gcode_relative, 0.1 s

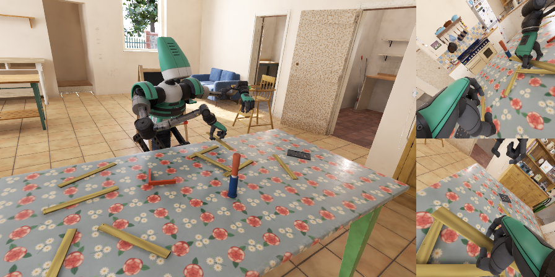R 546 -17 887, -1 0 -100, 36 93 0, 15, tips 18 26 107, 18 66 108, 6 45 63, -10 43 56, -22 42 51. L 550 241 1008, 21 -15 -97, -79 55 -26, 24, tips 17 -19 106, 17 -74 107, 6 -43 74, -10 -40 66, -21 -39 59. Base. Camera 1353 -1014 1424, -61 69 -38, 73 68 6

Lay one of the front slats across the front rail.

T1 G91 G1 X0.4 Y-1.8 Z-10.9 A-1.2 B0.5 C3.7 S0.2
T2 G91 G1 X0.0 Y0.0 Z0.0 A0.0 B0.0 C0.0 S24.1
